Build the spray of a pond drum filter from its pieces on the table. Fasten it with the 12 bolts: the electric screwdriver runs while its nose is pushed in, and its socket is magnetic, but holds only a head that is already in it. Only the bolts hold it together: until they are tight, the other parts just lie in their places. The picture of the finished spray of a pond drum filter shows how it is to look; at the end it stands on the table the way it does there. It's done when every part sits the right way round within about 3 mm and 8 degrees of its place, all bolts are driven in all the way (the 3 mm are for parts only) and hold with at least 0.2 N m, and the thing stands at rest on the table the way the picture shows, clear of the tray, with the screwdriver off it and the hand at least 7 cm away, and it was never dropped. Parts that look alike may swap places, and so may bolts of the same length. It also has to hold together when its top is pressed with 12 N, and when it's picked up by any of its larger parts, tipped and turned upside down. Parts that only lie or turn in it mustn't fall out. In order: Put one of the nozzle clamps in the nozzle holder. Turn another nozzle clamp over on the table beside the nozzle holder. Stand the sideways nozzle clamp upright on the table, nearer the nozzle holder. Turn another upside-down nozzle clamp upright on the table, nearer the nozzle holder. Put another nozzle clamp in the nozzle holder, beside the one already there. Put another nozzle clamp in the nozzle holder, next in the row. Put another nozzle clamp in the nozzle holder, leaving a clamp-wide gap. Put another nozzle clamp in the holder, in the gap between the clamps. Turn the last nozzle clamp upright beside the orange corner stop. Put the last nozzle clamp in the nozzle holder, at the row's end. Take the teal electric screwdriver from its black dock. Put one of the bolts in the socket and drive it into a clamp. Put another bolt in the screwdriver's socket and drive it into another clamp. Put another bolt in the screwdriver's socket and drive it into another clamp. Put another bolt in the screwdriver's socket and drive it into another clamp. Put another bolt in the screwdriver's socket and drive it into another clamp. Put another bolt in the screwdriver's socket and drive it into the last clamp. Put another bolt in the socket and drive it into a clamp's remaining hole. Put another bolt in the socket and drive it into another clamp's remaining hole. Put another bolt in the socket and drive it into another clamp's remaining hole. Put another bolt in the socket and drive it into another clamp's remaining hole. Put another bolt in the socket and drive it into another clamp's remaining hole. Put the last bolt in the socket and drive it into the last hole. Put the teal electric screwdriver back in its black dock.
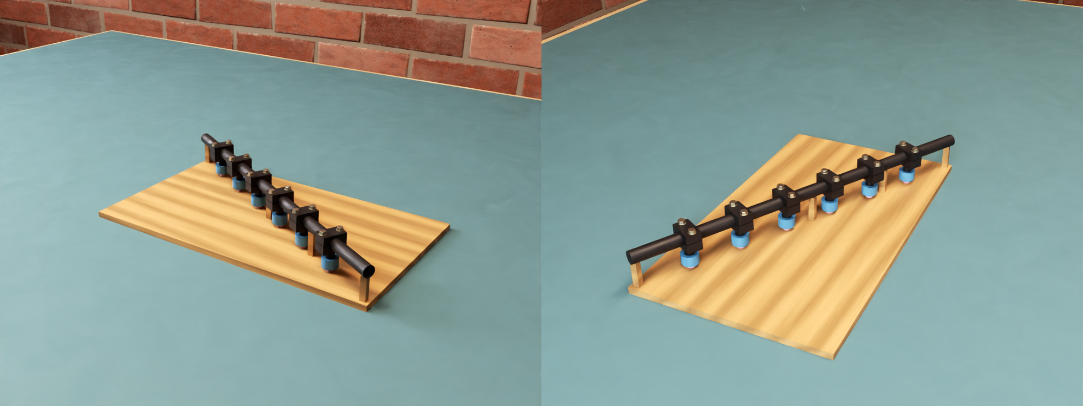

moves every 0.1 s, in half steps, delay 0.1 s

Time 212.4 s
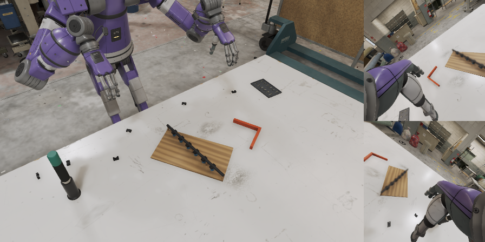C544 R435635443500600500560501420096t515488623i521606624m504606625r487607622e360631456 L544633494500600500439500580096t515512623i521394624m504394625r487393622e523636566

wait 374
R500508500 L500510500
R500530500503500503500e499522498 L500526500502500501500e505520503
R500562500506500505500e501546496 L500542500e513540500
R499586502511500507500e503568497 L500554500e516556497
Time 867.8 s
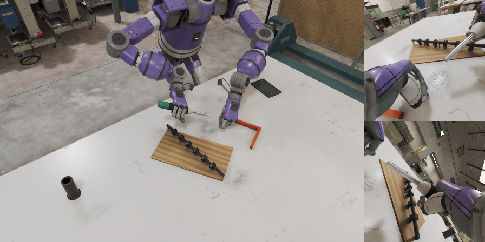C544 R497685447476581447531454417000t535564603i520537569m505536568r491534562e433624504 L547702460472596508502493600000t519460607i520447607m507455563r490457556e600637543

L498506501488502481500e494510502
L498506501491502486500e494520506
Rm499507490 L500508500495502491500
L498508501e495518504
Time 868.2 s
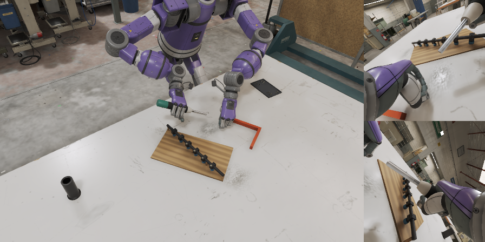C544 R496684447476581447531454417000t535564603i520537569m505536568r491534562e432623505 L547703460485599501503500600000t519460607i520447607m507455563r490457556e599638544

R498498501 L500508500499500498500
hold
L500500500
Rm500507491
hold
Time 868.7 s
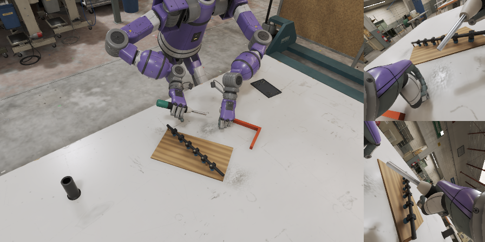C544 R496684447476581447531454417000t535564603i520537569m505536568r491534562e432623505 L547704460486599500503501600000t519460607i520447607m507455563r490457556e599640544

hold
Lt500496498i500504498
Lt500499499i500501499
Rm501507490 Lt500501500i500499500
Lt500502500i500498500
Lt500503500i500497500
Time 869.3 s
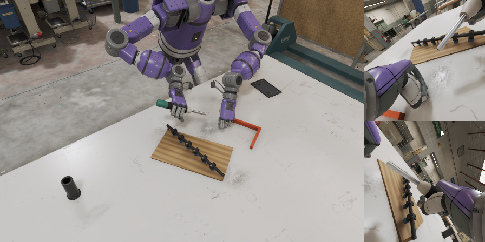C544 R496684447476581447531454417000t535564603i520537569m505536568r491534562e432623505 L547704460486599500503501600000t519460607i519447607m507455563r490457556e599641544

Lt500506500i500494500m500501504r500501503
Lt499505500i499495501m500501506r500503506
Lm500500506r500503507
Lm499500506r500501505
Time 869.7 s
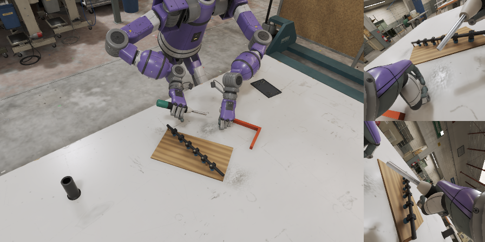C544 R496684447476581447531454417000t535564603i520537569m506536568r491534562e432623505 L547704460486599500503501600002t518465607i519441607m507456566r490458559e599641544

Li500499500m499501505r500500504
Ri501509488m500507491 Lm500500502
L500496500m500500502
L502492501r500500501
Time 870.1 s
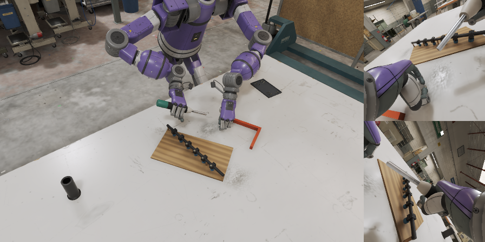C544 R496684447476581447531454417000t535564603i520537569m506536568r491534562e432623505 L547704460486599500503501600004t518467607i518439608m506456573r490460565e599641544

L506482500499500496500
L513476500500500492500
L521474500498500486500
Rm499507490 L527478500497500482500
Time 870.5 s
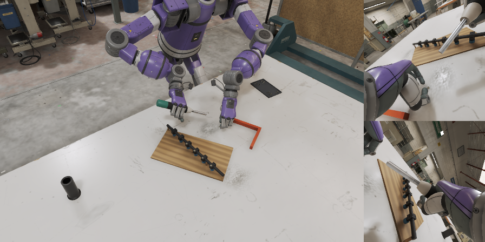C544 R496684447476581447531454417000t535564603i520537569m506536568r491534562e432623505 L549701460489599499503501600004t518467607i518439608m506456574r490460566e600639544

L527482500497498484500
L519488500499498490500
L511494501498500494500
hold
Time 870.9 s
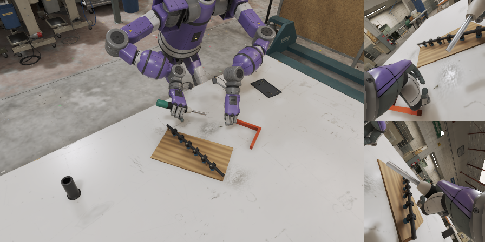C544 R496684447476581447531454417000t535564603i520537569m505536568r491534562e432623505 L554697460499600497502503600004t518467607i518439608m506456574r490460566e602635544

L500500500
Rm500507491
hold
hold
hold
hold
Rm501507491
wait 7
Rm500507490
hold
hold
hold
hold
hold
Rm499507490
hold
hold
hold
L498502501i500501500
L494506500
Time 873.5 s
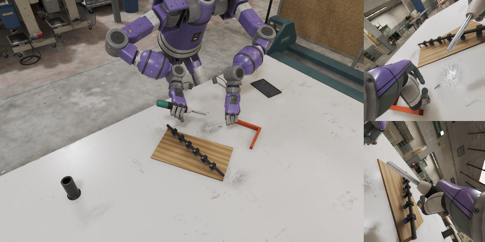C544 R496684447476581447531454417000t535564603i520537569m505536568r491534562e432623505 L555697460500600497503503600004t518467607i518439608m506456574r490460566e602635544

Rm500507491 L492508500
Ri501508488 L492508500500498500500
L492508500
L492508500
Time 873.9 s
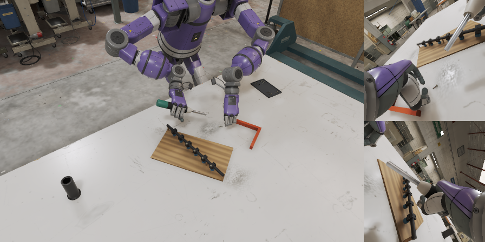C544 R496684447476581447531454417000t535564603i520537569m505536568r491534562e432623505 L553698460500600497502503600004t518467607i518440608m506456574r490460566e601636543

Rm501507491
hold
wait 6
Rm500507490 L498502501500502500500
Ri502508488 L494506502500506500500e497512503
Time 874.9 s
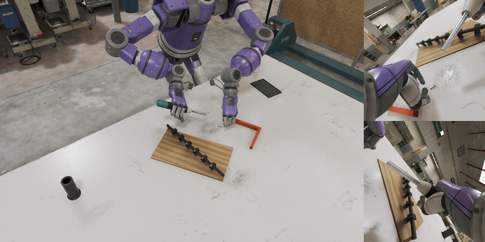C544 R496684447476581447531454417000t535564603i520537569m506536568r491534562e432623505 L552699460500600497502503600004t518467607i518440608m506456574r490460566e600637543

L490512501500512500500e494522506
L485516500500518500500
L485520500500516500500
Rm499507491 L490520501500512500500
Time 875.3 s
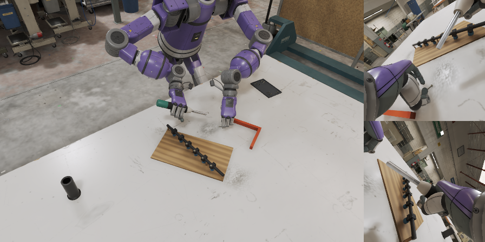C544 R496684447476581447531454417000t535564603i520537569m506536568r491534562e432623505 L550702460500600497510503599004t518467607i518440608m506456574r490460566e599640544

L496516501
L498512501
L500506500
Ri501509488 L500502500
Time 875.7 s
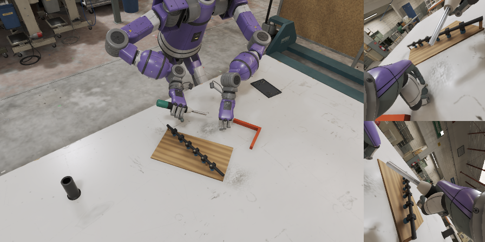C544 R496684447476581447531454417000t535564603i520537569m505536568r491534562e432623505 L549705460500600497515503599004t518467607i518440608m506456574r490460566e598641544

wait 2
L500500500
Rm500507490r499510493
hold
L500502500
Rr499510492
Rm501507491 L500504500
